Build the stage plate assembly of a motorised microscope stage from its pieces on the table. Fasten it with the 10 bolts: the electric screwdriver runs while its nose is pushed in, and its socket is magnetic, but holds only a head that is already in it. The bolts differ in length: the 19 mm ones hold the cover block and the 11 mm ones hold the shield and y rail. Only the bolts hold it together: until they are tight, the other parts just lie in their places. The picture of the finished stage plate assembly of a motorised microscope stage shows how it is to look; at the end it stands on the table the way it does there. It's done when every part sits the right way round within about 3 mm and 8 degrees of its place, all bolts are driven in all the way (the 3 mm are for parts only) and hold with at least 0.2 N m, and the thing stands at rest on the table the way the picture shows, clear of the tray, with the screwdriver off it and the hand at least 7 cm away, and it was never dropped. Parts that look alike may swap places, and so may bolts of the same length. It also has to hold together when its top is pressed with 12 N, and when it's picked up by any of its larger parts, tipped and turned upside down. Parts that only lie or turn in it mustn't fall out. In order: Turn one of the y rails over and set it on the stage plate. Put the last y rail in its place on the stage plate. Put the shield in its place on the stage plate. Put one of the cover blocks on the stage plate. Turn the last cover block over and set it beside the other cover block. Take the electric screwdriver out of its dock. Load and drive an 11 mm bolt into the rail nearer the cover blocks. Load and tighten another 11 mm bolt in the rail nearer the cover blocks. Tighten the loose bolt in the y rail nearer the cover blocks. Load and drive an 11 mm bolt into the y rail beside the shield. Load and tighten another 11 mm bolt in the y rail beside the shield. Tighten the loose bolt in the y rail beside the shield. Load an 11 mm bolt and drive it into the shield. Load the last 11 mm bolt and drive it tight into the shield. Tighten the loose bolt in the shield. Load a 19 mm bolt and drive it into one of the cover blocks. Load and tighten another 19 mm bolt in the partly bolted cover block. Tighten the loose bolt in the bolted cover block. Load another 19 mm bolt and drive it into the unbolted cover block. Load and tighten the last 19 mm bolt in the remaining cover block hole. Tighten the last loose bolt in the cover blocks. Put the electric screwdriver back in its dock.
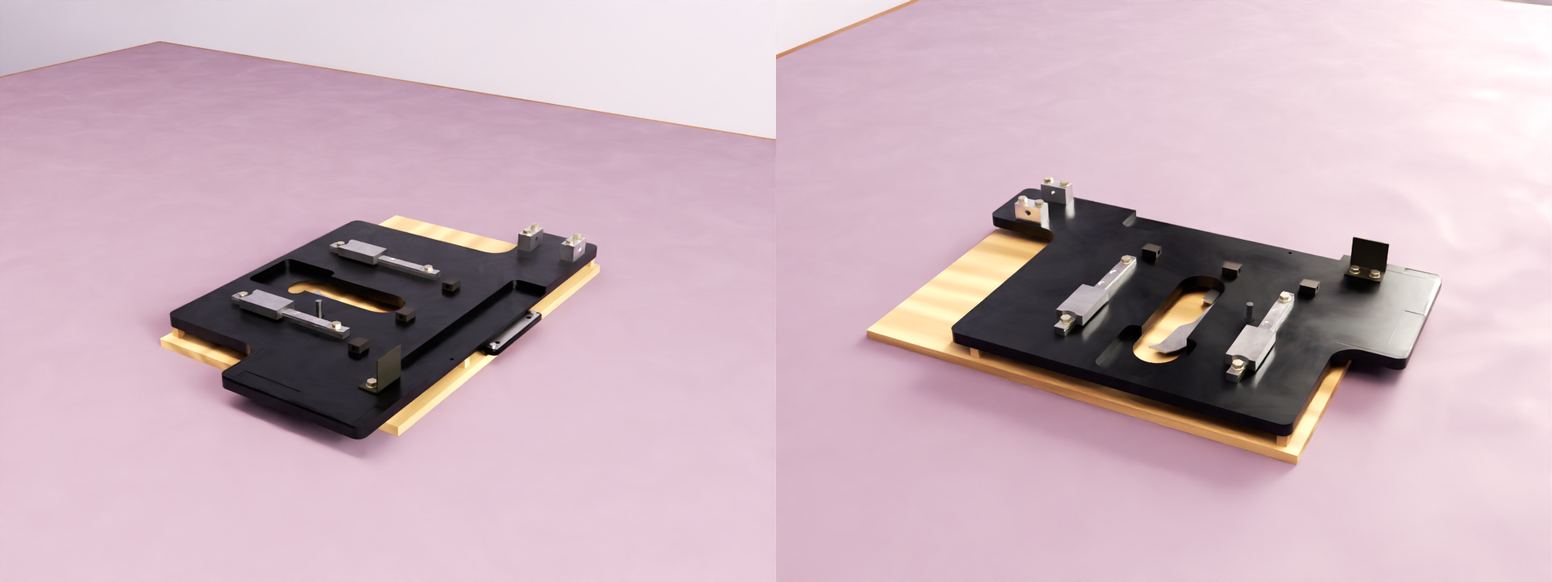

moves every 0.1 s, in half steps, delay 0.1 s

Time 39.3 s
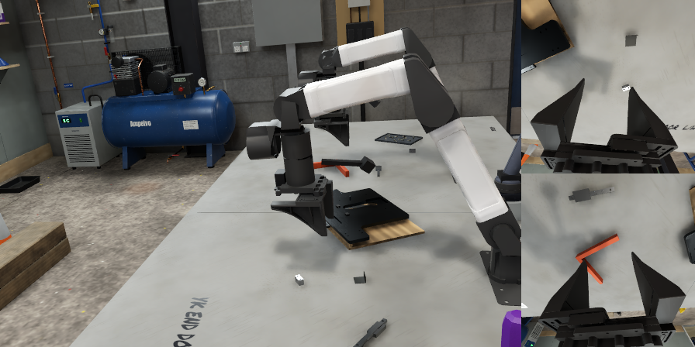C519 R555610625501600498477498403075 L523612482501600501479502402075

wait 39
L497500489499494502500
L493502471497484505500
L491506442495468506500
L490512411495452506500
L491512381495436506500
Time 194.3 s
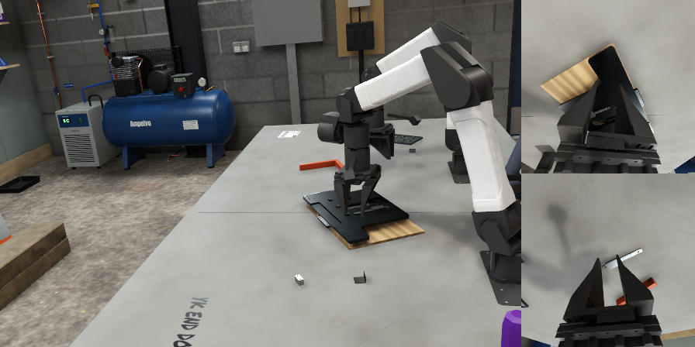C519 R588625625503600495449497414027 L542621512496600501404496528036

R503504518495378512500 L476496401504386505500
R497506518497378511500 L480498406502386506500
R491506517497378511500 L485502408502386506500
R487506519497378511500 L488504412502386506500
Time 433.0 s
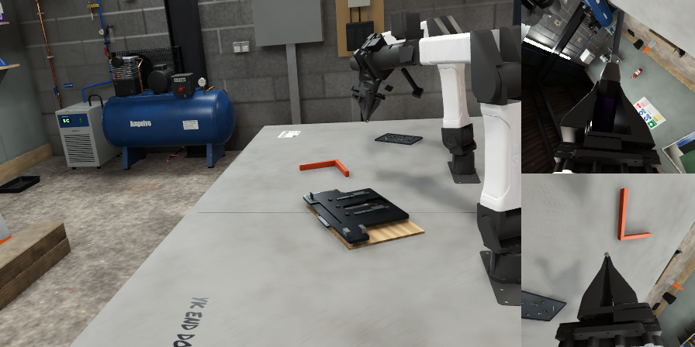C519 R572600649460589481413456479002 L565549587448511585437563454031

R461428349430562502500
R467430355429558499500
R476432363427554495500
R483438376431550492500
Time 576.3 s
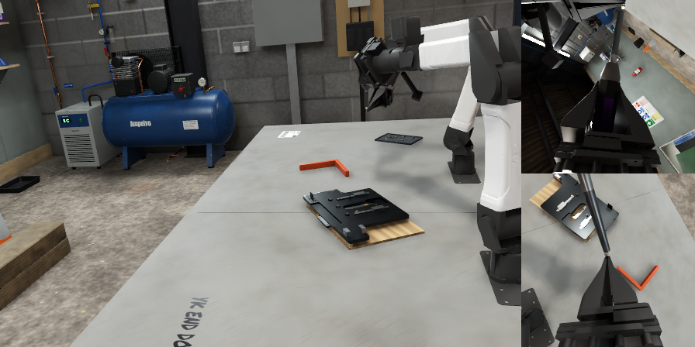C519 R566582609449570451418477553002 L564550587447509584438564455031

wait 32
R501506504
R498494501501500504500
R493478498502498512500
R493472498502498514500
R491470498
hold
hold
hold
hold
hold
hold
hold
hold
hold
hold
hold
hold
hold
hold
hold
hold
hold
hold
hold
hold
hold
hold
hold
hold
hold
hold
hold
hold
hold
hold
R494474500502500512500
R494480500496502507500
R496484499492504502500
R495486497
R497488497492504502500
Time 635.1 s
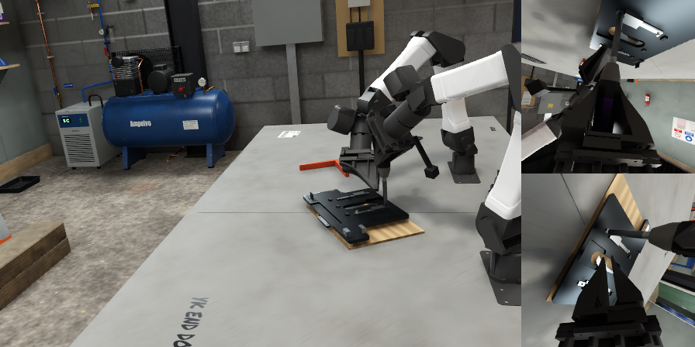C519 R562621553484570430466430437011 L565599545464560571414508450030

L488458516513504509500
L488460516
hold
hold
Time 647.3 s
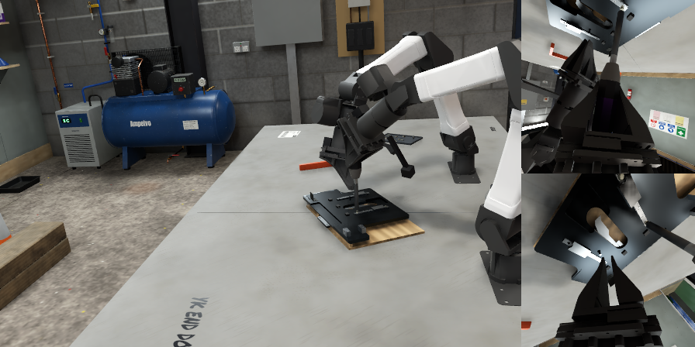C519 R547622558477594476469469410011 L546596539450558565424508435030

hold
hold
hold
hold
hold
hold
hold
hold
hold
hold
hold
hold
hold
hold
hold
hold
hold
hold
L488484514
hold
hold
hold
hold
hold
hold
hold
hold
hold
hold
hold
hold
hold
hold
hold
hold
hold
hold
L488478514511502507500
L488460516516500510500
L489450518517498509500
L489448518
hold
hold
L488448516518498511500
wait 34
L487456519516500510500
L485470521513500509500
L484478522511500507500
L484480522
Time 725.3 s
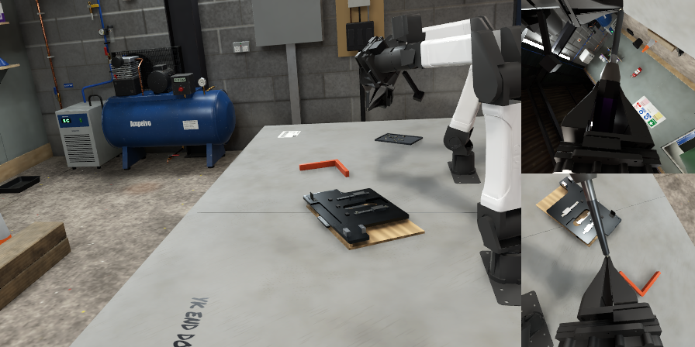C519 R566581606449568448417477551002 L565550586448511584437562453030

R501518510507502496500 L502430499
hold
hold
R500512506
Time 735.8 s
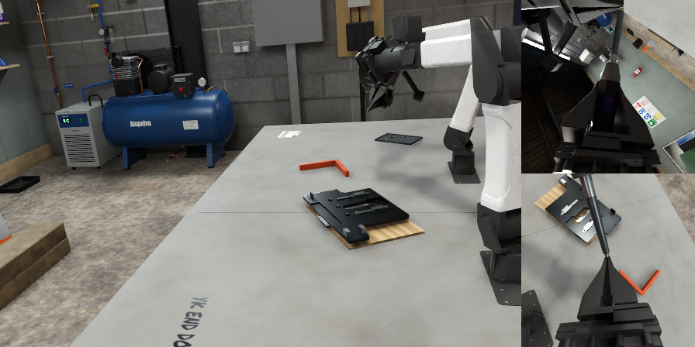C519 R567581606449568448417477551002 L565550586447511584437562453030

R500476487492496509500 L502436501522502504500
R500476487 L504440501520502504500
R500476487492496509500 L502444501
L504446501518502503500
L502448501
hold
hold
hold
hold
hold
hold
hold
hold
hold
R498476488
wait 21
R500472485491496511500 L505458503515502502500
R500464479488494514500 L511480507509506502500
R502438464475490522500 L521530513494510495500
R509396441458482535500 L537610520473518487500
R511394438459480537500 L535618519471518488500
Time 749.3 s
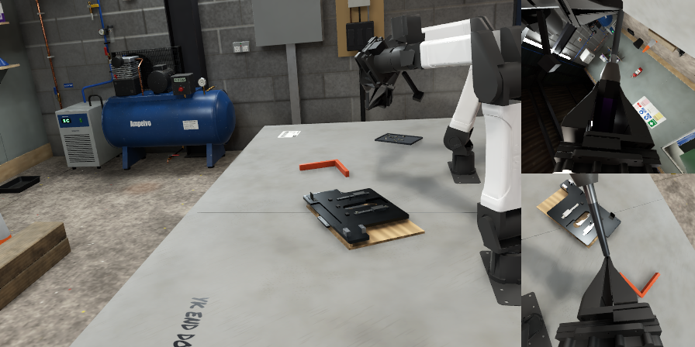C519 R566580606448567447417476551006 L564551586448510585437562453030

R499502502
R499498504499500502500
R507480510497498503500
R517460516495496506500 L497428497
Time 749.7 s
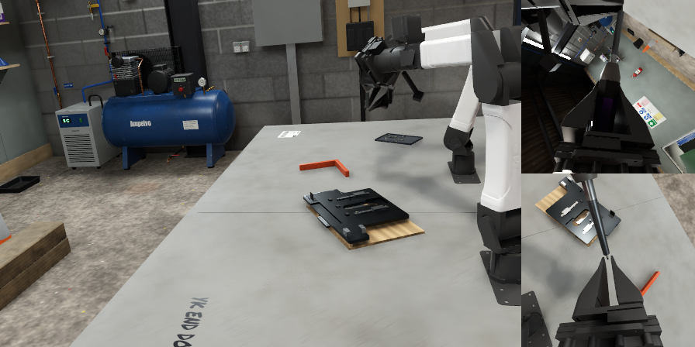C519 R566580607448567448417476551011 L564551586448510585437562453030

R520450523499486511500 L499404482525502507500
R511448524508472519500 L494388466522502510500
R486482508520448525500 L476418463507504515500
R457526490531428533500 L456458463487504521500
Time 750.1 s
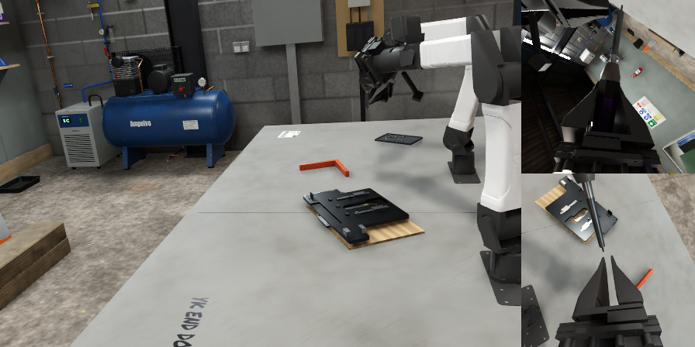C519 R567575611447567448417472548011 L564551586448511585437562453030

R436564469537412539500 L439492458473506527500
R423586452539404547500 L430522454459508531500
R417598446542402556500 L427552451449512530500
R415606446542402563500 L425570452442518530500
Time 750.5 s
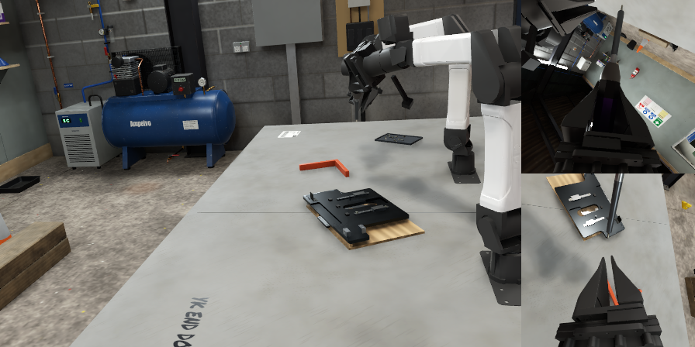C519 R560583606461567437410459512011 L555556580447521582433548444030

R416614442541404567500 L427578453441522526500
R416626437537404568500 L429584452440524522500
R422632434535408567500 L439594451444526517500
R428632434530414564500 L451596456452528513500
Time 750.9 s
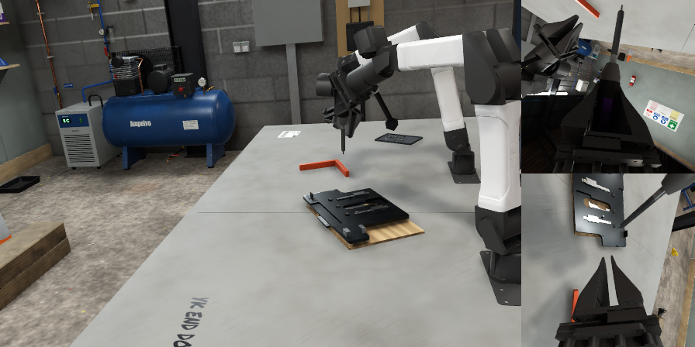C519 R551598596474568431426440469011 L544572572449541575427524437030

R432620433526424559500 L467578472468524512500
R434604432521438550500 L477558492485520513500
R435582436516458539500 L489548505
R436562440511474528500 L493540512
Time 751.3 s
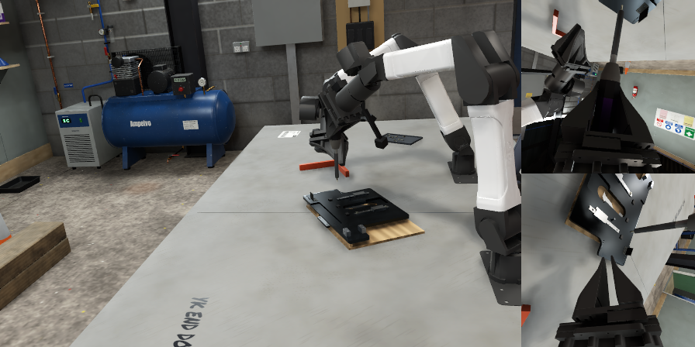C519 R544614584484569429455431443011 L539585565453555569422511439030

R441546449508488519500
R446534458
R455524470 L485476525516506512500
R462518478
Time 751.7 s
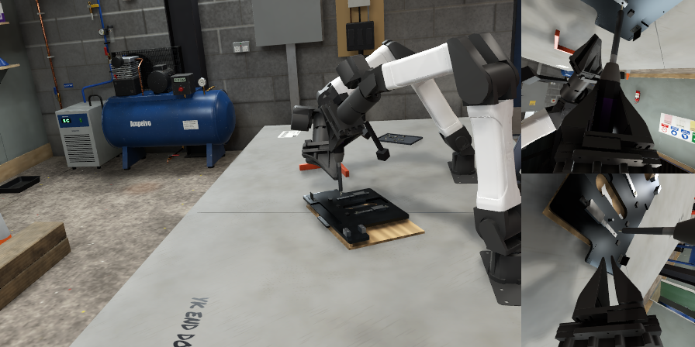C519 R539620576485569429466429438011 L540592564456558568420509441030

hold
L489478520514504511500
hold
hold
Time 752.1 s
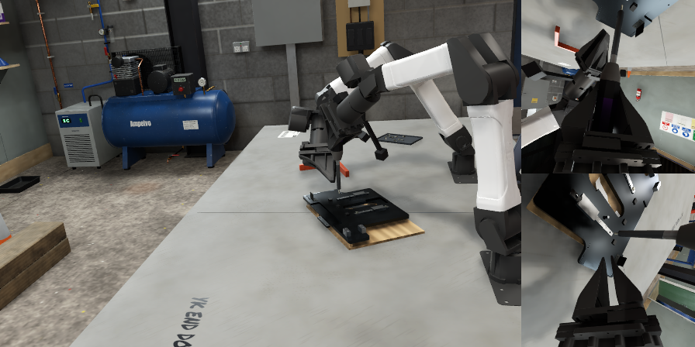C519 R536620574484569430467429438011 L539591565455556570419509441030

R485512498
hold
L489472518
hold
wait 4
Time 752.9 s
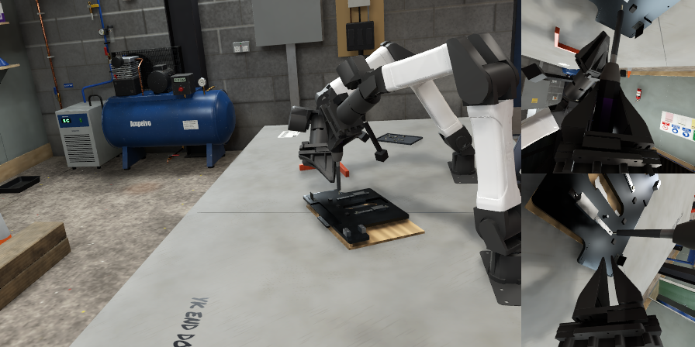C519 R536620574483569430467429438011 L539592565455556570419509441030

hold
hold
hold
hold
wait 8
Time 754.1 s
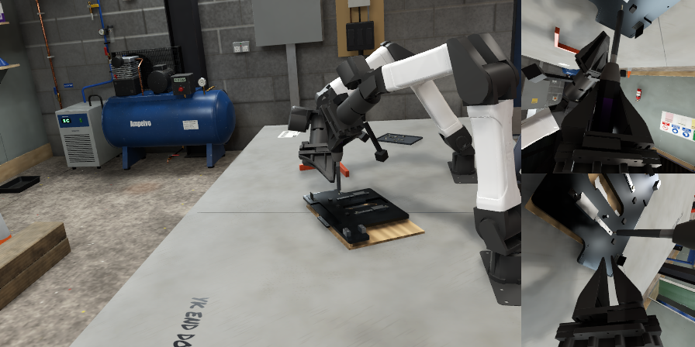C519 R536620574483569430467429438011 L539592565455556570419509441030

hold
hold
hold
hold
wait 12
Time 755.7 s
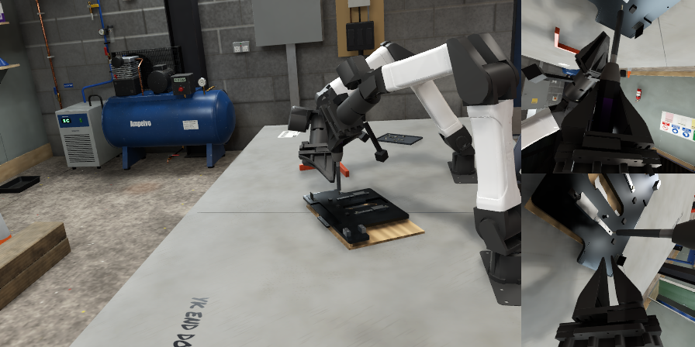C519 R536620574483569430467429438011 L539592565455556570419509441030

hold
hold
hold
hold
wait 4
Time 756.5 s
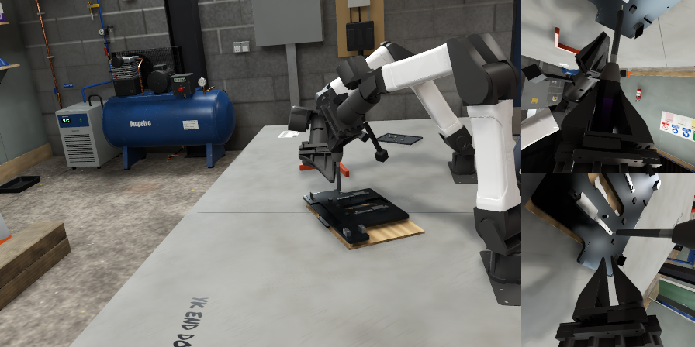C519 R536620574483569430467429438011 L539592565455556570419509441030

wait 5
L488476516511502509500
L488486514509502508500
L488492514506502507500
L488494516
L488496516504502507500
L488498516
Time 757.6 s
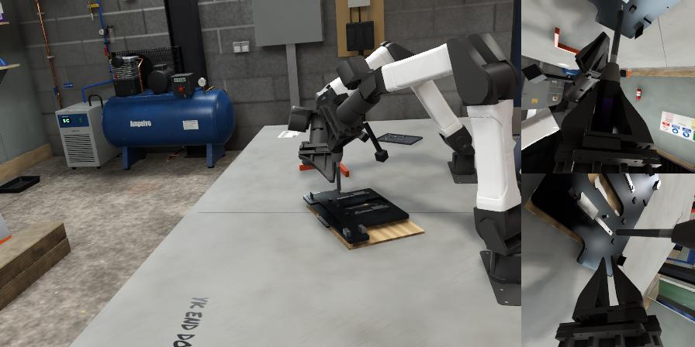C519 R536620574483569430467429438011 L539592565455556570419509441030

hold
L488492516
L488490516507502508500
hold
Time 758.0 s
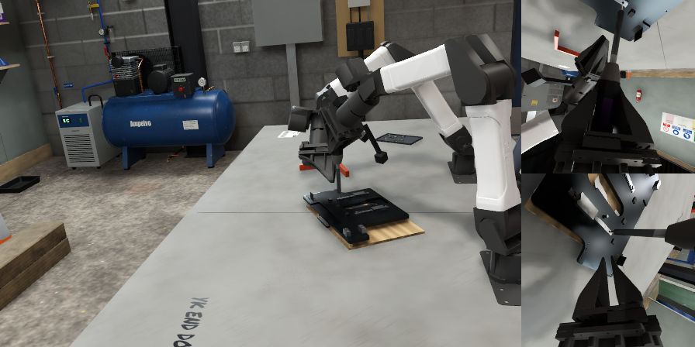C519 R536620574483569430467429438011 L539594565456557569419508442030

hold
hold
hold
hold
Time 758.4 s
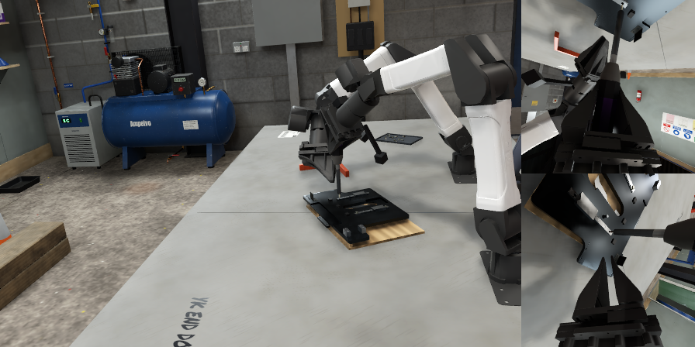C519 R536620574483569430467429438011 L540594565456557569419508442030

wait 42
L486482517
L485480519511500507500
L485478521
L485482521
L486482523
L485482521511500507500
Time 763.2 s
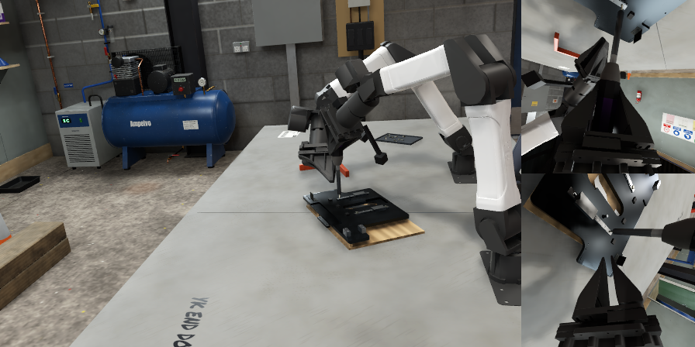C519 R536620574483569430467429438011 L539595565456558569419508442030

hold
hold
hold
hold
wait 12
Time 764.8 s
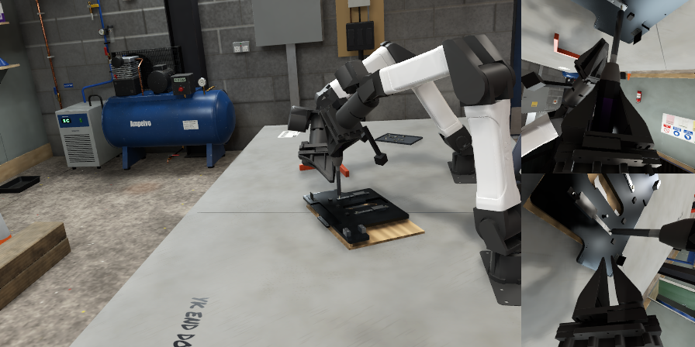C519 R536620574483569430467429438011 L539595565456558569419508442030

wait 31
L485478521511500507500
L485480521
L485482521510500505500
L486486523
L488486522508500506500
L488486522
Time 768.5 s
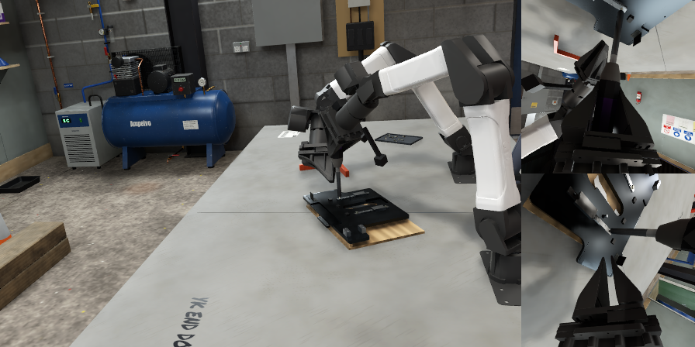C519 R536620574483569430467429438011 L539596565456559568419508442030

hold
L485484521
hold
hold
hold
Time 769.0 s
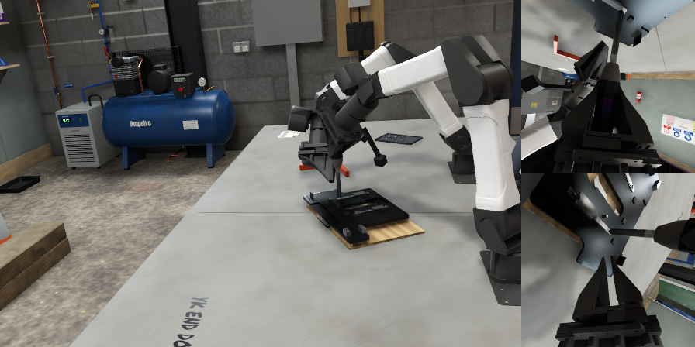C519 R536620574483569430467429438011 L539597566457559568419508442030

hold
hold
hold
hold
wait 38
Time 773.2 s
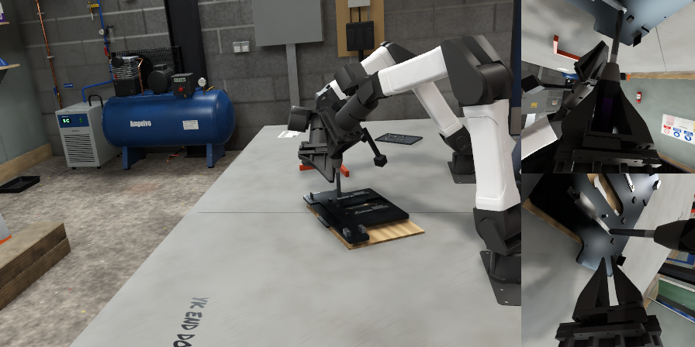C519 R536620574483569430467429438011 L539597566457559568419508442030

hold
L493492512505500503500
L502510501498500499500
L510540484488500493500
L519576467476500484500
L527606452466500479500
L535628442459500475500
L538638438456500472500
L540638438
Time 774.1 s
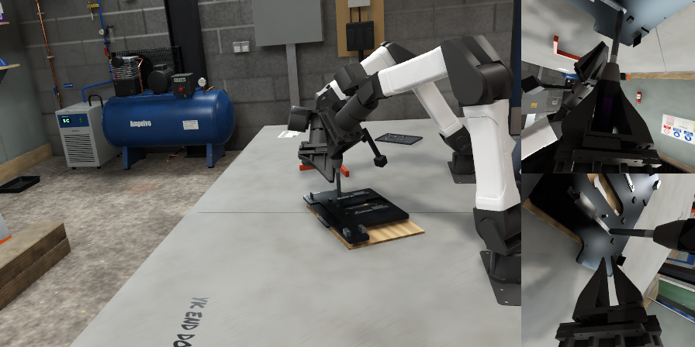C519 R536620574483569430467429438011 L540598565457560568419508442030

hold
hold
hold
hold
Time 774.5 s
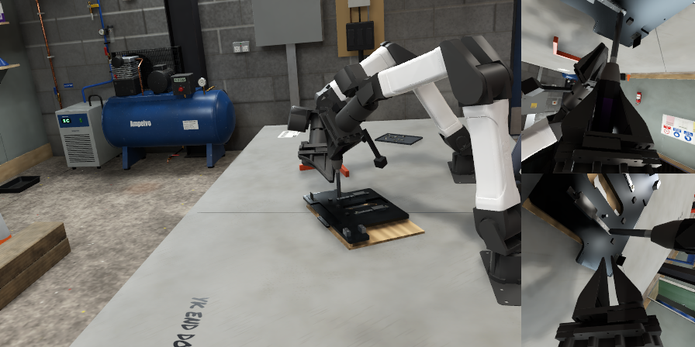C519 R536620574483569430467429438011 L540599565457560568419508442030

L529602451466500479500
L513552475482500489500
L501508496495500497500
L489472514508500506500
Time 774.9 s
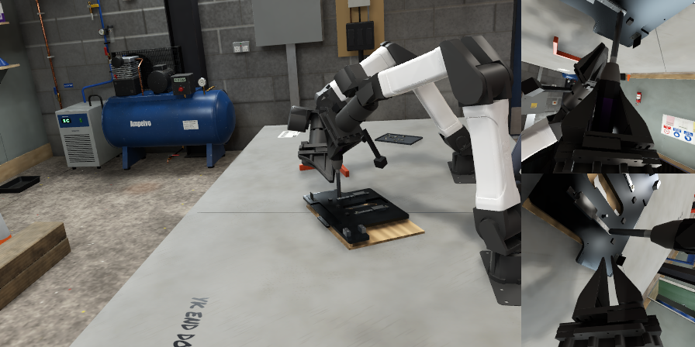C519 R536620574483569430467429438011 L539598565457560568419508442030

L485456521513500509500
L485456521516500510500
hold
hold
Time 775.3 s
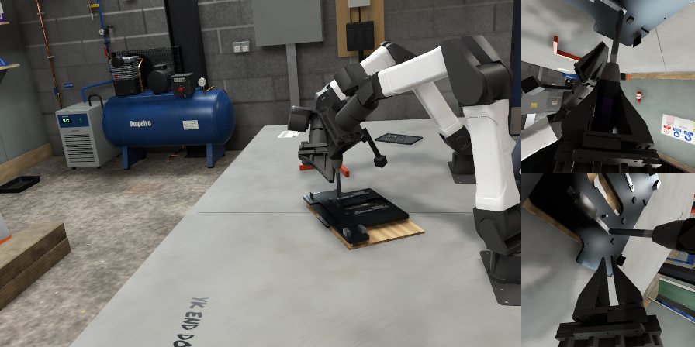C519 R536620574483569430467429438011 L539597566456559568419508442030

L487462521513500509500
hold
hold
hold
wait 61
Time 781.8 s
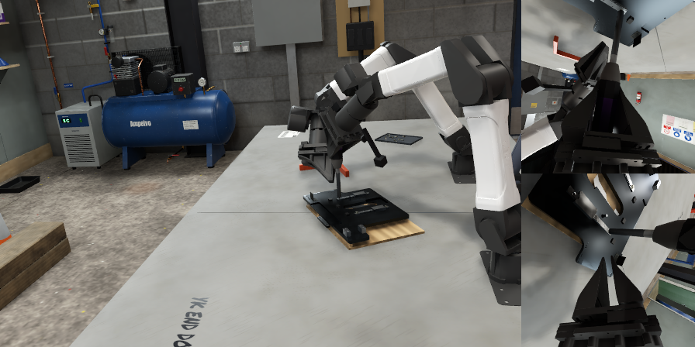C519 R536620574483569430467429438011 L539597566456559568419508442030

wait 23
R500500508500500500500 L487442519516500510500
R520480523499500502500 L486406517520502511500
R537468554 L488378514522502512500
R550464589505504503500 L491362513
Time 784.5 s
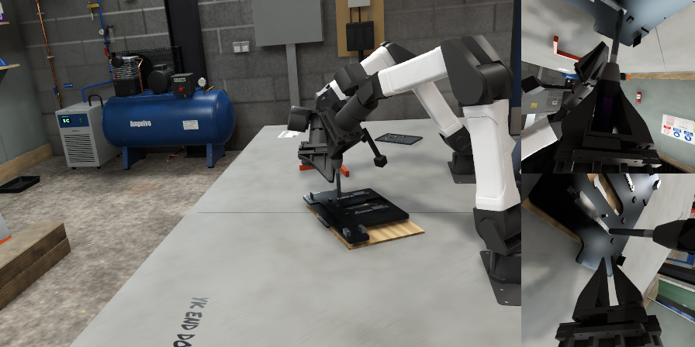C519 R535620575483569430467429438011 L539597565456559568419508441030

R547468628509510502505 L493358512
R523480652513514502500 L497376509
R505498661520518502497 L501400502
R497512662525520501500
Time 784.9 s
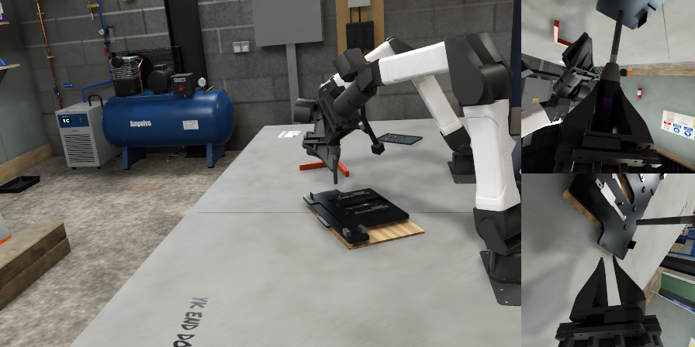C519 R539618592477571433463430439016 L538587567455556570419508442030

R493516663530522501500
R500522665531522499500 L499424504
R512530670532524495500
R522538671531524491500
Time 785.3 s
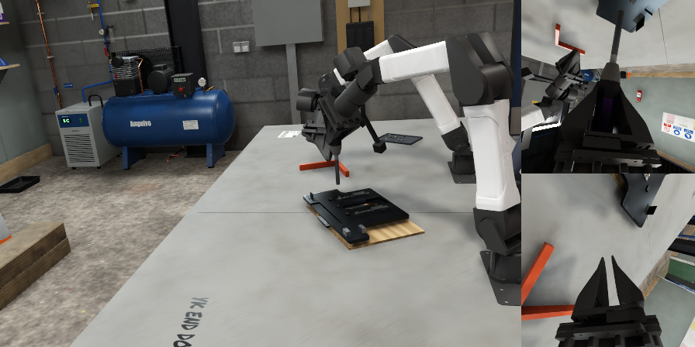C519 R537617614467577445457436436013 L539588566456558569419508442030

R532536670531524491500
R542532667530524489500
R552526664530524489500
R562520663528524488500
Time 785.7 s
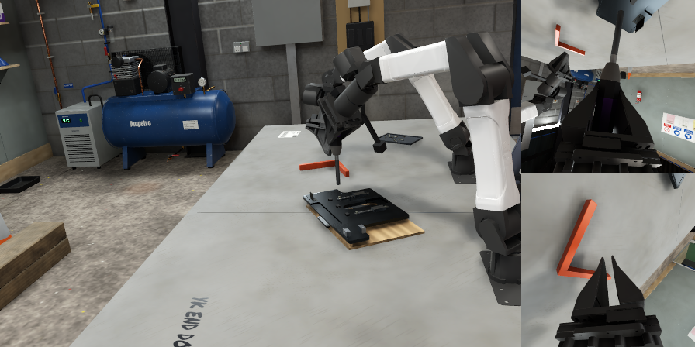C519 R541620637462583460447445436013 L539588566456558569419508442030

R571516660527524486500
R582514655526522484500
R589516651524522482500
R594518645523522480500
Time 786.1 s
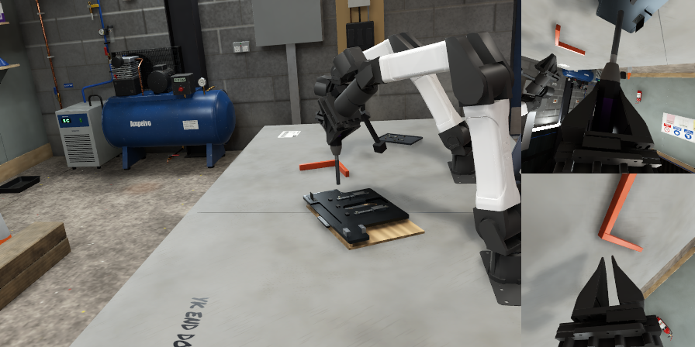C519 R550621660460588476436454438013 L539588566456558569419508442030

R599520641521522479500
R609520639520522477500
R619518631518522476500
R629516622517522474500
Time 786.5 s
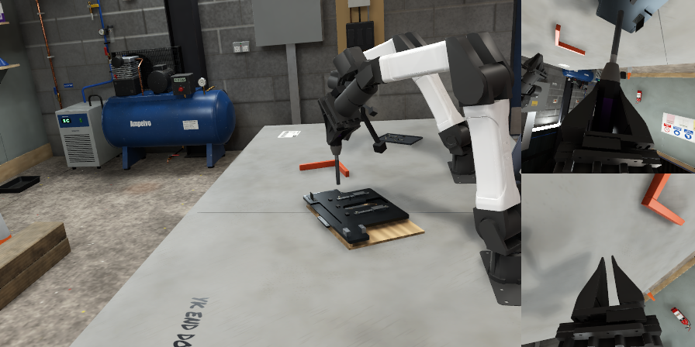C519 R562622680463593490426464443013 L539588566456558569419508442030

R638514611515520475500
R647514600515520473500
R650512590513520473500
R652510588511520474500
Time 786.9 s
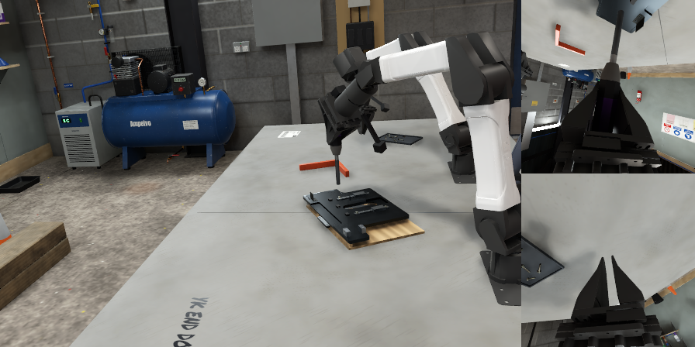C519 R580622696471596502416476451013 L539588566456558569419508442030

R652504582510520472500
R652500573508520472500
R650500561506520473500
R646502548505518474500
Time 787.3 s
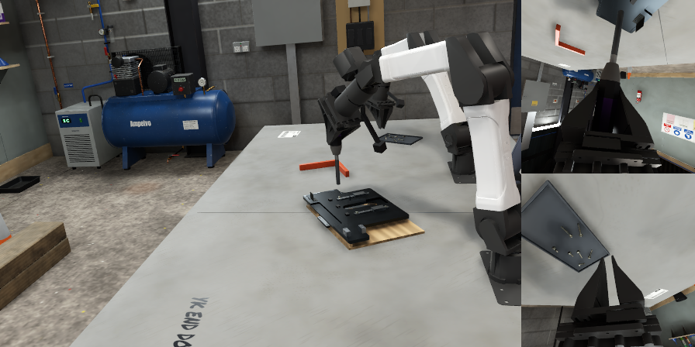C519 R600621707481598511409487461013 L539587566456558569419508442030

R628518537501514477500
R601546524500510479500
R571568512497506484500
R542582506
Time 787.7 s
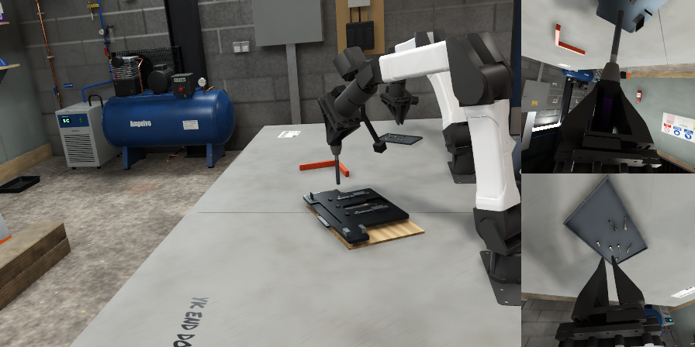C519 R618621713491598515405496469013 L539587566456558569419508442030

R523584501
R514572504
R509554508
hold
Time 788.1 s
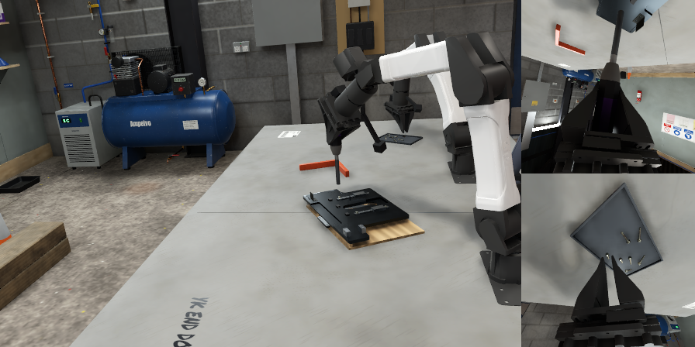C519 R621630712494599513404498470013 L539587566456558569419508442030

hold
hold
R509524502
hold
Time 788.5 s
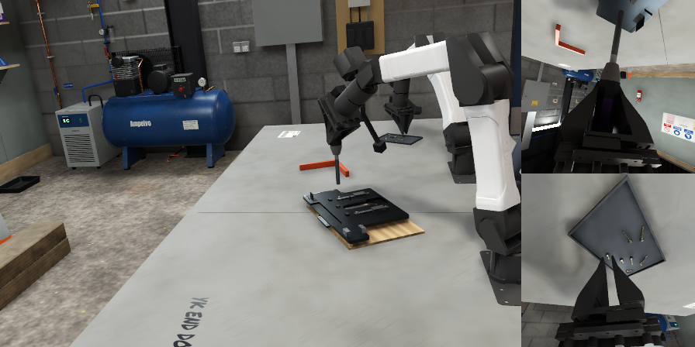C519 R621631713493599515405498470013 L539587566456558569419508442030

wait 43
R506522498497498497500
R502520499498496501500
R496518499499496502500
R491520498499494502500
R487516498499492504500
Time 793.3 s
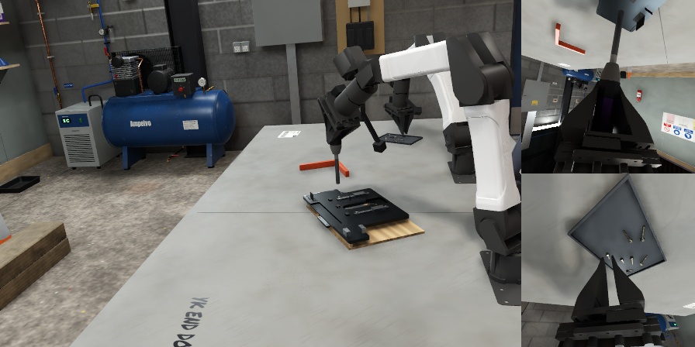C519 R621631714493599515405498470013 L539587566456558569419508442030

R486502502503492503500
R489490505507494504500
R490488507
hold
hold
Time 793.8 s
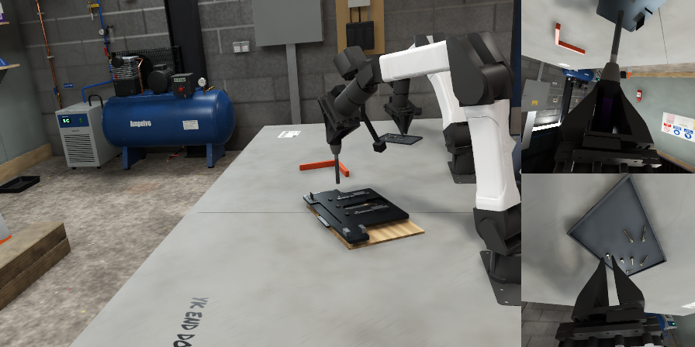C519 R620631714492598516405498468013 L539587566456558569419508442030

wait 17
R492494502
R498512499498496501500
R501526496496496499500
R503530495493496498500
R500532494
R500534494
R500534492
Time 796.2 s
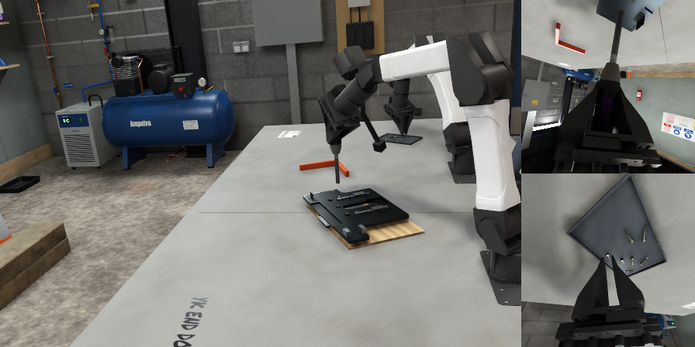C519 R620632714493598516405498468013 L539587566456558569419508442030

R500534492494496500500
R500534492
R500534492493496498500
R500534492
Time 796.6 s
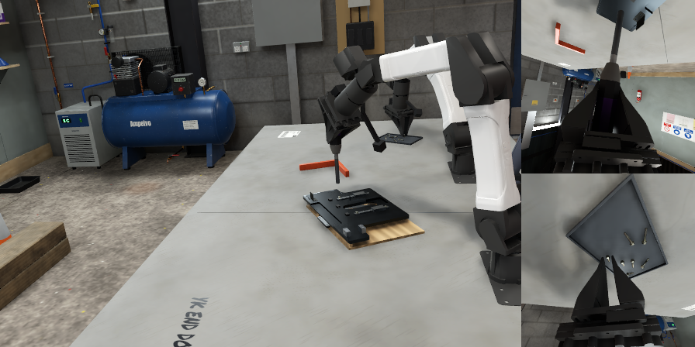C519 R620633714493599515405498468013 L539587566456558569419508442030

hold
hold
hold
hold
